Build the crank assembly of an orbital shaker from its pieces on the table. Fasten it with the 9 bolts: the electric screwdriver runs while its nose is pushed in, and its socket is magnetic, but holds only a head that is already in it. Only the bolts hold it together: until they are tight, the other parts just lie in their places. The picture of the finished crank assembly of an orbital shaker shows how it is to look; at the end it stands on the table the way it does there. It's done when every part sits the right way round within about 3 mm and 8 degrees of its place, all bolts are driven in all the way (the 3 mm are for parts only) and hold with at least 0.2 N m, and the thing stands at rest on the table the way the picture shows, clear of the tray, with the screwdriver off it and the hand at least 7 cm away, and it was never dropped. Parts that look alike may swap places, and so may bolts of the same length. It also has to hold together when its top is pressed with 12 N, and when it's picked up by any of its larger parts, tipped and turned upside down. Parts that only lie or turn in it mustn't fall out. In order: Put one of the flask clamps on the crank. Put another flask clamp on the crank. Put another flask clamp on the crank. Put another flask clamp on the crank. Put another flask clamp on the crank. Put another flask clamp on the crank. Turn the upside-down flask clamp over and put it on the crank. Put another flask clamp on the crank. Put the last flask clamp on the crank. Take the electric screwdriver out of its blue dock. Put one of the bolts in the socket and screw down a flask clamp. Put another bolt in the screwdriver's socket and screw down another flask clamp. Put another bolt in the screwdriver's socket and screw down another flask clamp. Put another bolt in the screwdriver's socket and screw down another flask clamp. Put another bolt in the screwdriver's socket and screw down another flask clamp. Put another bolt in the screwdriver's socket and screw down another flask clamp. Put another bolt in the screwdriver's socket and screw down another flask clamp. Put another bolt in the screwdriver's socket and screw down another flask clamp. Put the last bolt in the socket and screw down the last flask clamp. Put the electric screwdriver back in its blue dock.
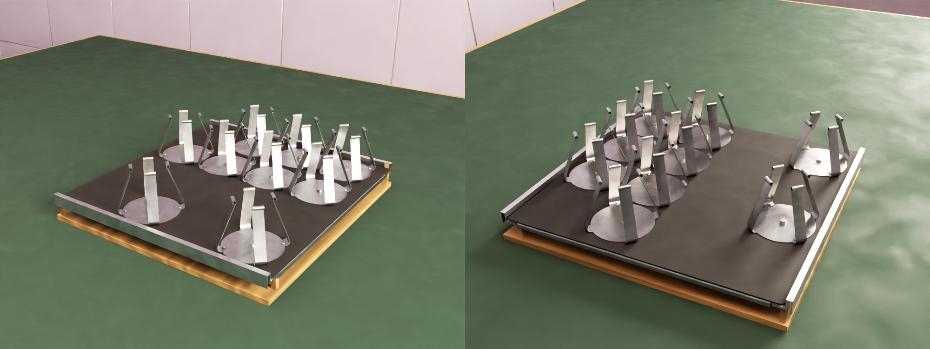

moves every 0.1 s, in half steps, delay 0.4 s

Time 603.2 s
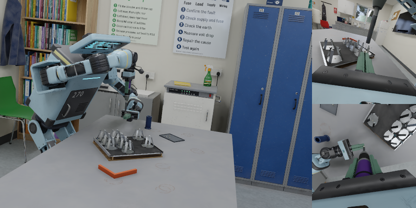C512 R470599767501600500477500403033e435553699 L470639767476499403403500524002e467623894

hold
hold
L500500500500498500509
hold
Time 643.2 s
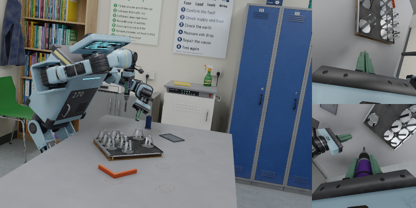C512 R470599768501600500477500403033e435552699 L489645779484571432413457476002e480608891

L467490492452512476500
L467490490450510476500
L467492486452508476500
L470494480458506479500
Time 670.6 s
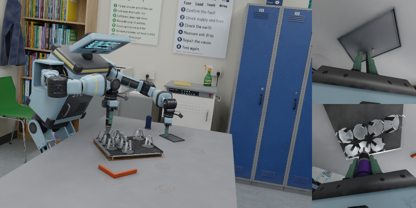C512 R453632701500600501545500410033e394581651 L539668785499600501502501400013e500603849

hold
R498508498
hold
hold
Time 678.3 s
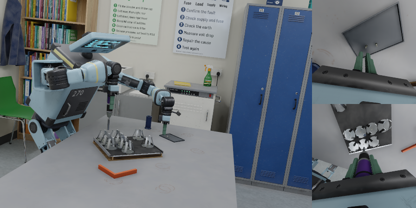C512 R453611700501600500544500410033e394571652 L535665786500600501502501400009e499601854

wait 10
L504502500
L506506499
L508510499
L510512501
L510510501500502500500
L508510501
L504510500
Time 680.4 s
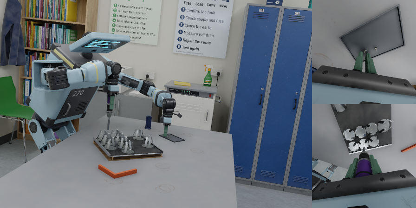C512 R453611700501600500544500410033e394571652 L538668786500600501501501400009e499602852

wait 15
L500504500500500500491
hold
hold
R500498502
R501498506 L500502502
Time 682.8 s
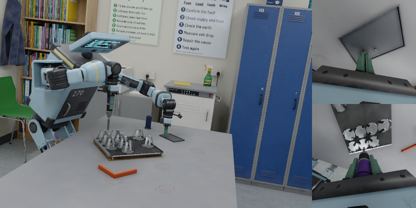C512 R453611700501600500544500410033e394571652 L538669786500600500501500400001e499603851

R526478592500528500500 L482468498488514503500
R527478600500530500500 L470472497477524503500
R524480603500530500500e569470562 L459478491470534502500
R524482603500530500500 L447482488464542502500e480504564
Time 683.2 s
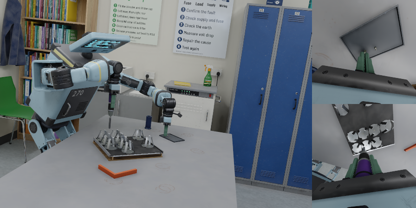C512 R455610707501600500538500407033e400570654 L538666786499600500500500400002e499602852

R525482600500530498500e560470571 L443482485458544499500
R523486597500530500500 L437490491458544497500
R527470600500530498500 L441474485455542491500
R525480600502528500500 L439482485455542489500
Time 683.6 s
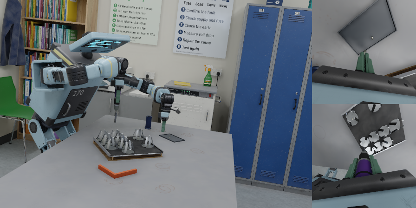C512 R460606728500600500517500401033e416565666 L532660785497599486484486402002e498600861

R522484589500526500500 L439484487455540487500
R518486575500522500500 L441484489455538485500
R512488552500516498500 L441484489454536481500
R507492529 L441482487452534478500
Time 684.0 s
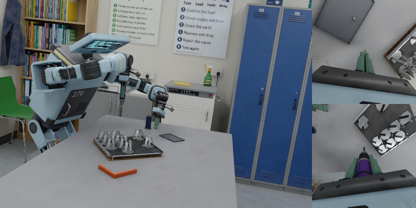C512 R466602750501600500494500400033e428559683 L519656782491590458453459422002e492603875

R503496510500504500500 L441478485452532476500
L441476485453530474500
L441476487451526470500
L439476491451522468500
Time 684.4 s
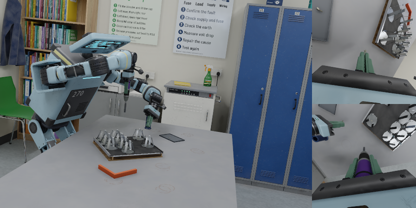C512 R470599766501600500478500402033e435555698 L506653780485573434429445456002e485604886

L439476491451520468500
L441476491452516466500
L443478491450514466500
L447478490452510466500
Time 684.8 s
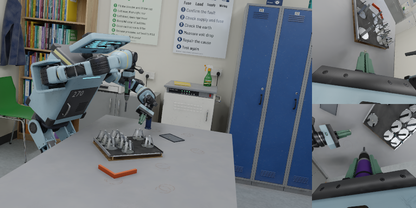C512 R470599767501600500476500403033e435555699 L493648777480550416413451492002e477607894

L451480484457506469500
L458484479467504476500
L469490470480502486500
L481494470489502493500
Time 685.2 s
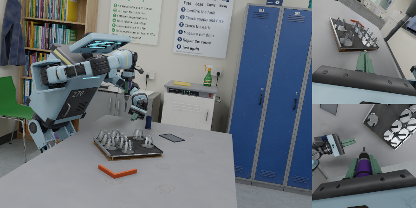C512 R470599767501600500476500403033e435555699 L482643775477526406405472515002e468615898

L489498475
L496500485
L499502494
hold
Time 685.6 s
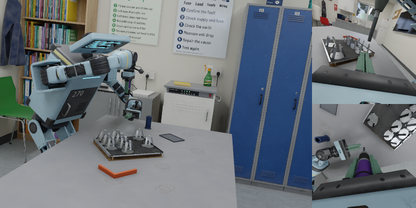C512 R470599767501600500476500403033e435555699 L472639771476502403403497524002e458629895

hold
hold
hold
L500500500500500500509
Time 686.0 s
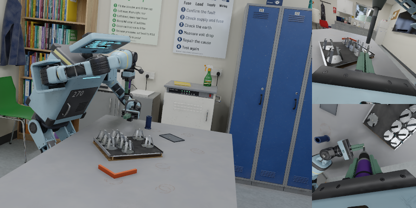C512 R470599767501600500476500403033e435555699 L470639767475500403403500525002e459631892

hold
hold
L500498500500500500509
hold
hold
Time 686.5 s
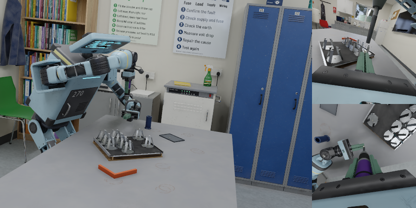C512 R470599767501600500476500403033e435555699 L470639767475500403403500525002e459632892

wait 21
R500500502
R500506502
R500512504
R499516506
R499514506
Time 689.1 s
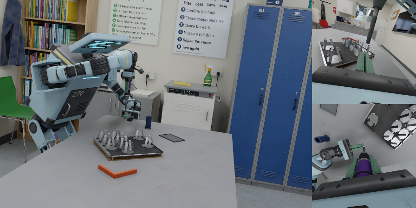C512 R470599767501600500476500403033e435555699 L470639767475500403403500525002e459631892

R500510502
R498508500
R498506498
R500504498
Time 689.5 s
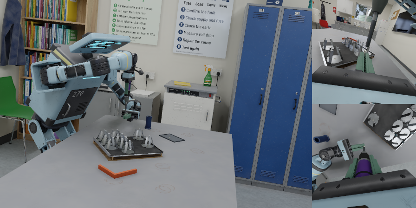C512 R470601768501600500476500403033e436556699 L470639767475500403403500525002e459631892

R500504500
R500506500
R498508500 L498498500500500500509
R498506500
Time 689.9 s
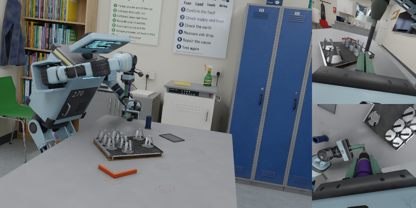C512 R470604768501600500476500403033e436557699 L470639767475500403403500525002e459631892

R500504500
hold
L500498500498500500500
hold
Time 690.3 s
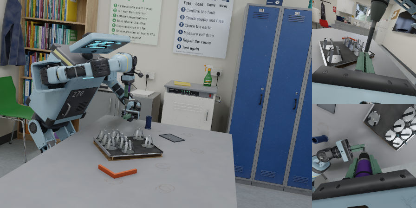C512 R470605768501600500476500403033e436558699 L470639767475500403403500525003e459631893

hold
hold
hold
L500498500500500500490
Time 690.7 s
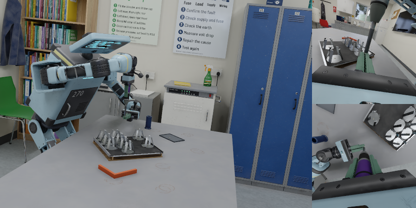C512 R470605768501600500476500403033e436558699 L470639767475500403403500525003e459631893

R502500500
hold
R504500498500498500500
R506498497500496500500
R504498496500494498500
R500498496500492498500
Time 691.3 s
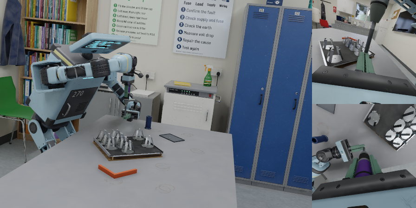C512 R470605768501600500476500403033e436558699 L470639767476500403403500524002e459631893

R496500496500492500500
R496500498500490500500
R496500502500490500500
R498500504500492500500 L500498500
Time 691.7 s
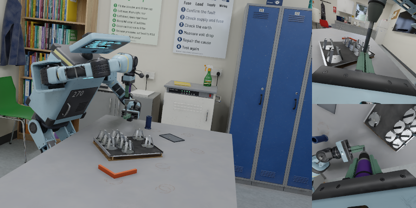C512 R471605768501600500479500402033e436558699 L470639767476500403403500524002e459631893

R499498506500492500500
R502498504500490500500
R504498500502490500500
R502498498502492500500
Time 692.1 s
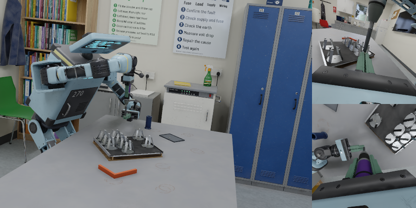C512 R471605767501600500486501401033e436558698 L470639767475500403403500525002e459631893

R500498498502492500500
R500498498500490498500
R500500498500490498500
R498500500500492500500
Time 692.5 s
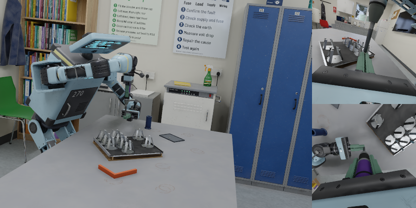C512 R471605768501600500493500400033e437559699 L470639767476500403403500524002e459631893

R500500500500492500500
R502500502500490500500
R502500502500490500500
R502500502500492498500
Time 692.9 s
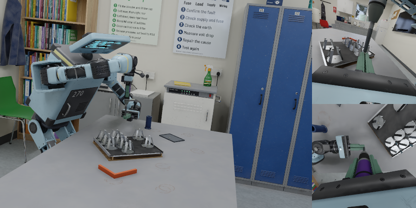C512 R471605767501600501499501400033e437559698 L470639767476500403403500524002e459631893

R502498500500492498500
R502498498500490498500
R500498498500490498500
R500500498500488498500
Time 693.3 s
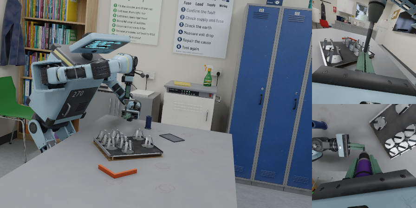C512 R471605767500600500506500400033e437560699 L470639767476500403403500524002e459631893

R500500500500474498500
R500500502500456498500
R500500502498442498500
R500500502498434498500
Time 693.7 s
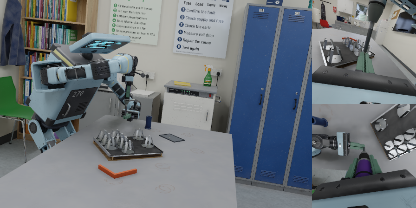C512 R471605767500600501513501401033e437560698 L470639767476500403403500524002e459631893

R500500502500430498500
R500500502500428498500
R500500502500428498500
R500498500500430500500
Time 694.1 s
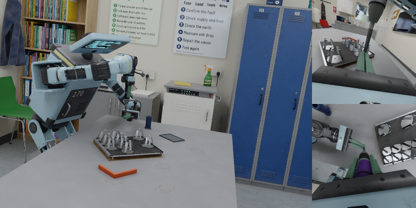C512 R471605768500600501542501409033e437562699 L470639767476500403403500524002e459631893

R500498500500440500500e500500498
R500498498500452498500
R500498498500470498500
hold
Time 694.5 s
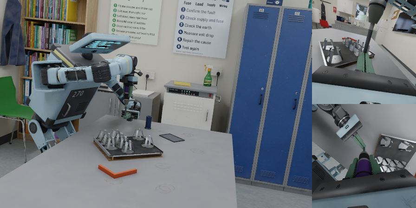C512 R471605768500600500582500443033e438564699 L470639767476500403403500524002e459631893

hold
hold
hold
hold
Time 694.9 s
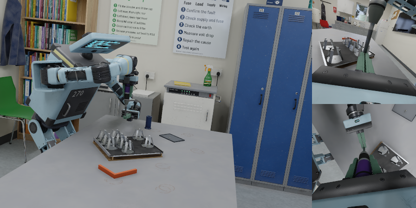C512 R470605768500600501597500476033e438565699 L470639767476500403403500524002e459631892

L500502500500500500514
L500502500500500500507
L500500500
hold
hold
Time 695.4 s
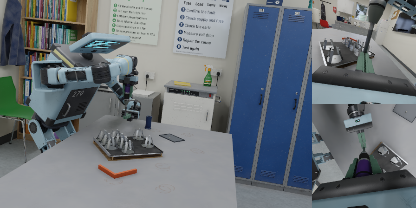C512 R470605768500600501597500476033e438565699 L470639767476500403403500524002e459631892

R500494502
R498490502
R498484502e498484502
R498480500
R500482500e494474499
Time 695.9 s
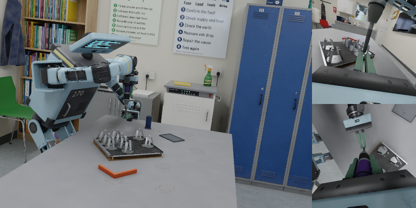C512 R471605767501600501597500476033e438565699 L470639767476500403403500524007e459631892

R502490498 Le504500502
R502492500e496482500
Le504502502
Re496488500
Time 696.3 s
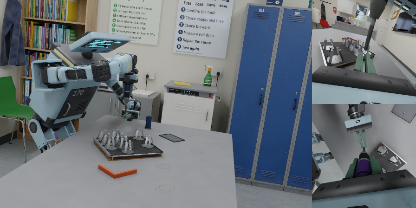C512 R470603768501600501597500476033e438562699 L470639767476500403403500524007e458631892

hold
hold
hold
hold
